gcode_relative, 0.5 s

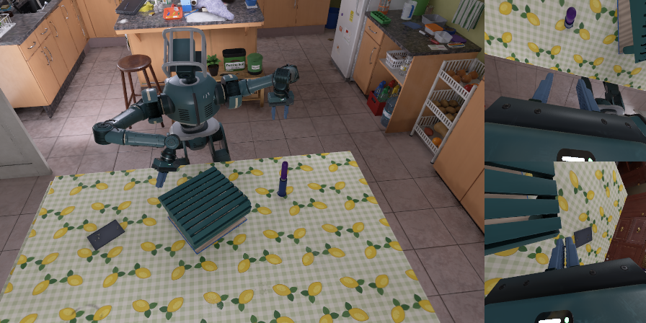R 468 -253 220, 40 -48 -78, 40 -68 62, 5. L 389 352 404, 0 0 -100, -18 -98 0, 46. Base. Camera 1496 -163 1283, -69 20 -70, 30 95 -2

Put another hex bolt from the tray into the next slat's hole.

T1 G91 G1 X3.2 Y91.0 Z4.3 A-8.1 B16.5 C32.6 S0.0
